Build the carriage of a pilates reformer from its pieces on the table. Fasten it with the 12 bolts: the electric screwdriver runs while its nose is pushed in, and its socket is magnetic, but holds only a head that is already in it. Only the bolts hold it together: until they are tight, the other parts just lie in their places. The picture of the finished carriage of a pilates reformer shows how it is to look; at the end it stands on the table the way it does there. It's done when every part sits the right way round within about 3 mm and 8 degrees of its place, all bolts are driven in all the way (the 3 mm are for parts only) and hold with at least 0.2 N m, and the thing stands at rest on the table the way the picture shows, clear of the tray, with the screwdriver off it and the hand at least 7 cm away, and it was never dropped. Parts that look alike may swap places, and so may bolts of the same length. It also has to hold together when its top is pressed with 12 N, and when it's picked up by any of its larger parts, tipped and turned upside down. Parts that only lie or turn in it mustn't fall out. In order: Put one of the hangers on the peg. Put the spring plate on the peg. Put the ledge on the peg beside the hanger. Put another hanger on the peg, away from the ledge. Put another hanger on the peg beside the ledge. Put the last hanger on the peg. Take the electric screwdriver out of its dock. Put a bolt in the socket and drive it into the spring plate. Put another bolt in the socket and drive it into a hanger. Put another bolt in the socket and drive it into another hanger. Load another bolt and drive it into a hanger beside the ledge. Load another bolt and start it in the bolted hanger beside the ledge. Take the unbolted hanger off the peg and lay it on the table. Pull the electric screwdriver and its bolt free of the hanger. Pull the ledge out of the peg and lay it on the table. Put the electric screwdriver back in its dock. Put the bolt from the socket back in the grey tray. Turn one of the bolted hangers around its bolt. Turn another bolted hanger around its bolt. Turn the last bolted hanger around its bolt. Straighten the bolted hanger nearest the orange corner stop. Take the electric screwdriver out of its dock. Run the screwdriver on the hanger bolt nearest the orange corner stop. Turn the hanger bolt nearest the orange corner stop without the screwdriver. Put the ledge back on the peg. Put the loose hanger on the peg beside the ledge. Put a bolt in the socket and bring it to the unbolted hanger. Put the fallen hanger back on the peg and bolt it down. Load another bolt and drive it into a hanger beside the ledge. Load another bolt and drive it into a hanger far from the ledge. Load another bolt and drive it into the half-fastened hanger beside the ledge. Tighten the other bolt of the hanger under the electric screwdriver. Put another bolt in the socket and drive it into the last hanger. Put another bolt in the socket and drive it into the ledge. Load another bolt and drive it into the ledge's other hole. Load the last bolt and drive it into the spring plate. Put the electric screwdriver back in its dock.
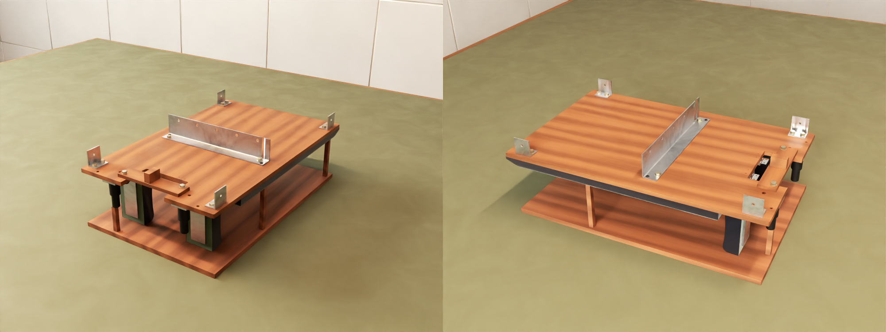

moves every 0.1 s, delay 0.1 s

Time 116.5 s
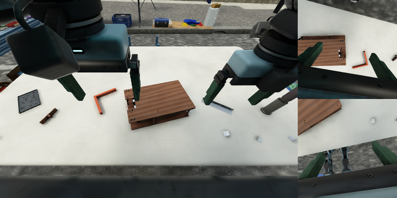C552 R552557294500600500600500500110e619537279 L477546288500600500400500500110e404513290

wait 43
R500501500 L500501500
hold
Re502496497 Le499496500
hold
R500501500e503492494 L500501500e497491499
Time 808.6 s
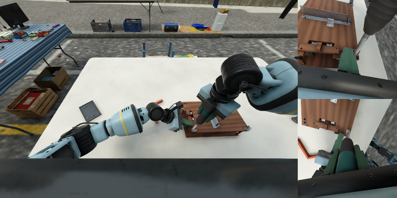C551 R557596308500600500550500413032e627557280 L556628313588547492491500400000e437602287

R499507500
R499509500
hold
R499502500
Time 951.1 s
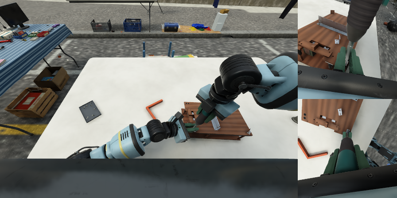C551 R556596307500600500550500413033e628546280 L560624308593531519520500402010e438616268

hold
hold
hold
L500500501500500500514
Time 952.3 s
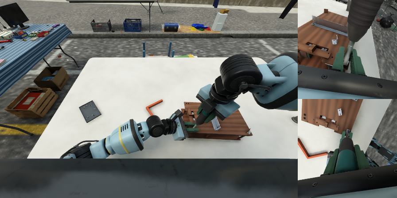C551 R556596307500600500550500413033e628546280 L560624308595531504504500400015e437610276

L500501498499517500500
L500500498500518500500
L500499498500518500500
L500499497500517500500
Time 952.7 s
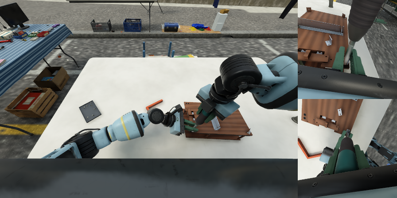C551 R556596307500600500550500413033e628546280 L560624307593531479478500402015e441605283

L500499497500517500500
L499500498500517500500
L499499499500517500500
L499500498500516500500
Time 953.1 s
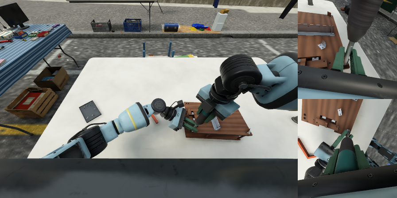C551 R556596307500600500550500413033e628546280 L560624306585531456454500411015e450600287

L500499499500510500500
L500500499500504500500
hold
L500500500500500500485
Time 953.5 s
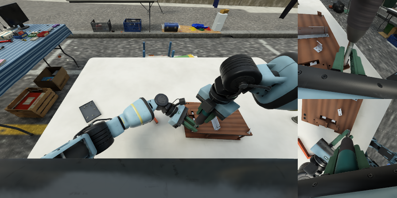C551 R556596307500600500550500413033e628546280 L559623306580530449446500416015e454598288

hold
L500500500
hold
hold
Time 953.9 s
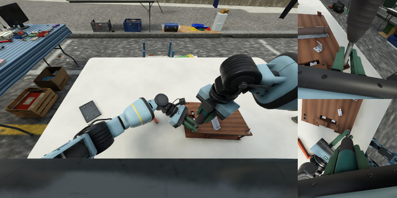C551 R556596307500600500550500413033e628546280 L560623306580530449446500416015e454598288

hold
hold
hold
hold
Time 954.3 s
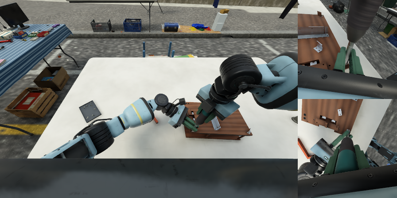C551 R556596307500600500550500413033e628546280 L560623306580530449446500416010e454598288

hold
hold
hold
hold
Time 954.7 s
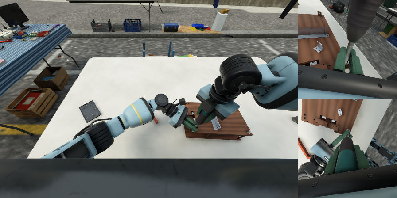C551 R556596307500600500550500413033e628546280 L560623306580530449446500416010e454598288

hold
hold
hold
hold
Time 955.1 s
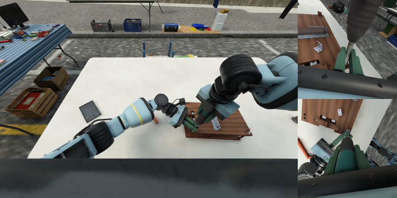C551 R556596307500600500550500413033e628546280 L560623306580530449446500416010e454598288

hold
hold
hold
hold
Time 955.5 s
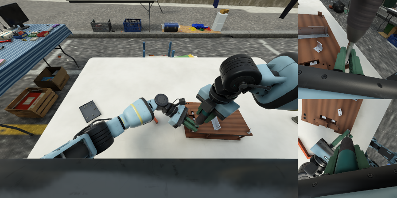C551 R556596307500600500550500413033e628546280 L560623306580530449446500416010e454598288

hold
hold
hold
hold
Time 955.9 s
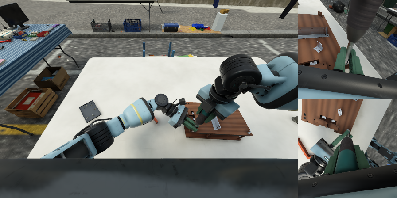C551 R556596307500600500550500413033e628546280 L560623306580530449446500416010e454598288

hold
hold
hold
hold
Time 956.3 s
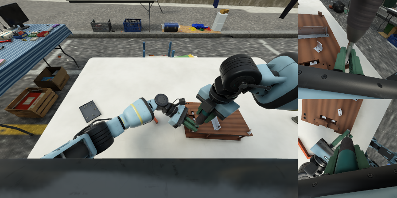C551 R556596307500600500550500413033e628546280 L560623306580530449446500416010e454598288

hold
hold
L500501501500495500500
L501501501500488500500
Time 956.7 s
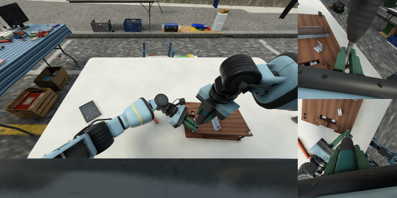C551 R556596307500600500550500413033e628546280 L560623306583530453451500413010e453599288

L501501502500483500500e474513493
L500501502500482500500
L500501502500483500500
L500501502500483500500
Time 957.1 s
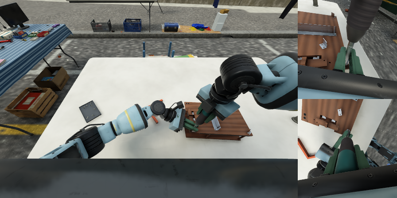C551 R556596307500600500550500413033e628546280 L560623307591531473471500404010e443604284

L500501502500483500500
L499501502500483500500
L499501502500483500500
L500501502499483500500
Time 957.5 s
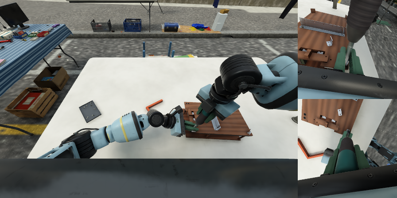C551 R556596307500600500550500413033e628546280 L560623308595531500500500400010e436606282

L500500501499483500500e503523470
L500500501500483500500e512532454
L499500502500488500500
hold
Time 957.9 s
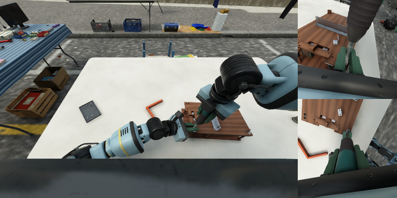C551 R556596307500600500550500413033e628546280 L560623308593531518519500402010e439616268

L499501502500498500500
hold
hold
hold
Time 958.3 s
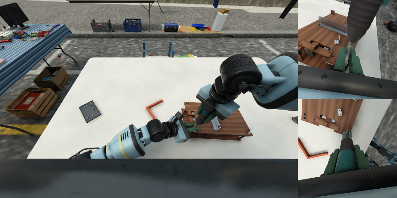C551 R556596307500600500550500413033e628546280 L560623308593531520521500402010e439616267

hold
L500501500500500500514
L500501500500500500505
L500500500
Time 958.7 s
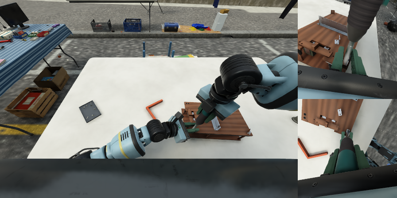C551 R556596307500600500550500413033e628546280 L560624308593531520521500402024e439617266

hold
hold
hold
L500500499500504500500e498496507
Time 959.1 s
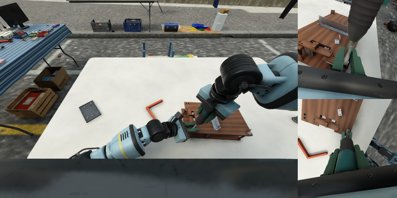C551 R556596307500600500550500413033e628546280 L560624308593531519520500402015e439616267

L500500498500511500500e496489519
L500500499500516500500
L500501499500517500500e496480531
L500500499500517500500
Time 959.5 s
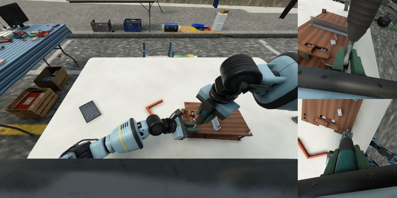C551 R556596307500600500550500413033e628546280 L560624308595531498498500400015e437610277

L500500498499517500500
L500499498500518500500
L500499498500518500500
L500499498500517500500
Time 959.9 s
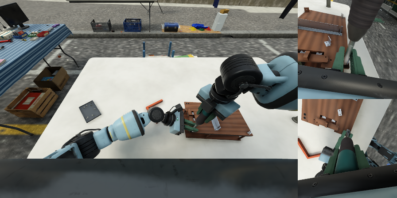C551 R556596307500600500550500413033e628546280 L560623307591531473472500404015e442605283

L499500498500517500500
L499501497500517500500
L499500498500517500500
L500499499500513500500
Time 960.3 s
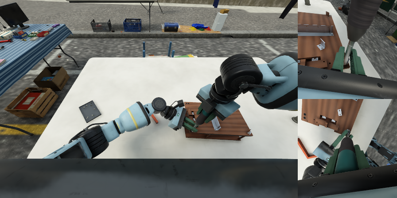C551 R556596307500600500550500413033e628546280 L559623306583530454451500413015e451600287

L500499499500507500500
hold
hold
L500500500500499500485
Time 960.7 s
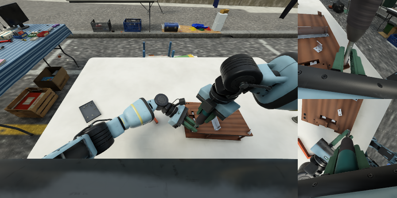C551 R556596307500600500550500413033e628546280 L559623306580530449446500416015e454598288

hold
hold
hold
hold
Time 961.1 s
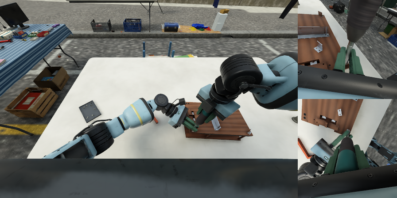C551 R556596307500600500550500413033e628546280 L560623306581530449447500415010e454598288

hold
hold
hold
hold
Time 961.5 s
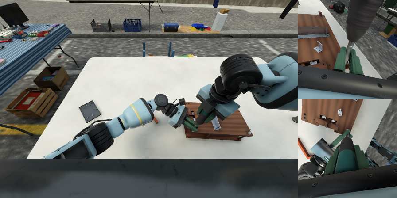C551 R556596307500600500550500413033e628546280 L560623306581530449447500415010e454599288

hold
L500501501500497501500
L501501501500491501500
L501501502500485500500
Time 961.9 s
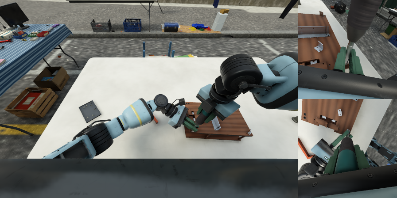C551 R556596307500600500550500413033e628546280 L560623306585531457454500411010e451600287

L501501502500483500500e475512491
L500501502500482500500
L500501502500482500500
L500501502500483500500
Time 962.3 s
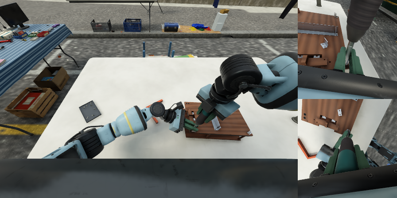C551 R556596307500600500550500413033e628546280 L560623307592531477476500403010e441605283

L499501502500483500500
L499501502500483500500
L499501502499483500500
L500501501499483500500
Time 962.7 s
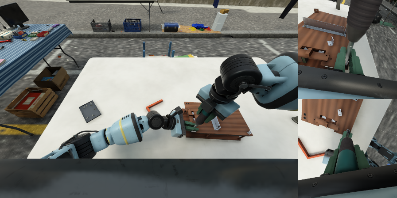C551 R556596307500600500550500413033e628546280 L560623308595531504504500400010e436608279

L500500501500483500500e507525464
L499501502500486500500
hold
L499501501500498500500
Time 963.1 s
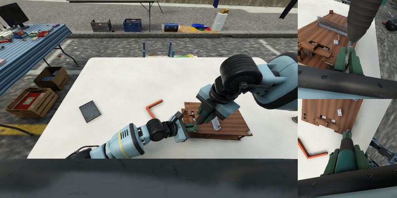C551 R556596307500600500550500413033e628546280 L560623308593531519520500402010e439616267

hold
R500499500 L500501501
hold
L500501501500500500514
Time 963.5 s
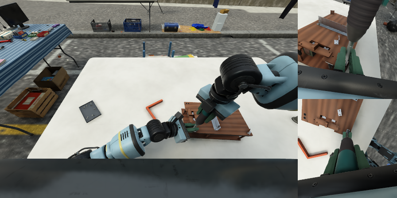C551 R556596307500600500550500413033e628546280 L560623308593531519520500402010e439616267

L500501501499500500505
hold
L500499500500500500500
L500500499500502500500e501499501
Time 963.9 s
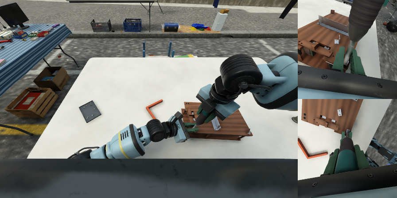C551 R556596307500600500550500413033e628546280 L560624308593531519520500402015e439616267

L500500498500508500500e498493513
R500499500 L501500498500515500500e495485525
L500501499500517500500
L500500499500517500500
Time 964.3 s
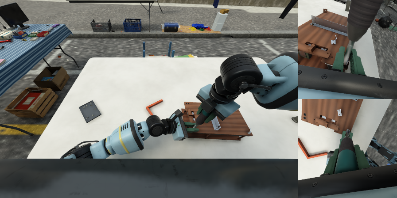C551 R556596307500600500550500413033e628546280 L560624308595531502503500400015e437611276

L499500499500517500500
L500499498500518500500
L500499497500518500500
L500499497500517500500
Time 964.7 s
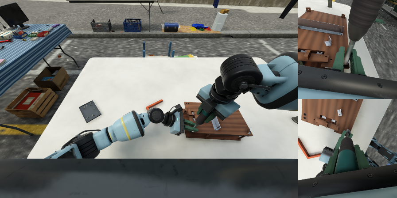C551 R556596307500600500550500413033e628546280 L560624307593531478477500403015e442606282

L500499498500517500500
L500499498500517500500
L499500498500517500500
L499501498500515500500
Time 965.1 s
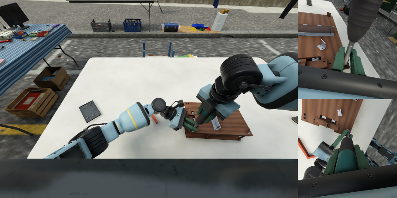C551 R556596307500600500550500413033e628546280 L560623306584530455453500412015e451601286

L499500499500509500500
hold
hold
L500500500500500500485
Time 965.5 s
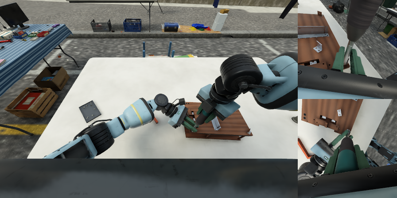C551 R556596307500600500550500413033e628546280 L559623306580530449446500416015e454598288

hold
hold
hold
L500500500
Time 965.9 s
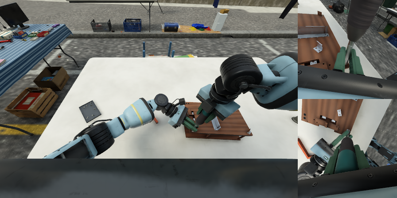C551 R556596307500600500550500413033e628546280 L559623306580530449446500416010e454598288

hold
hold
hold
hold
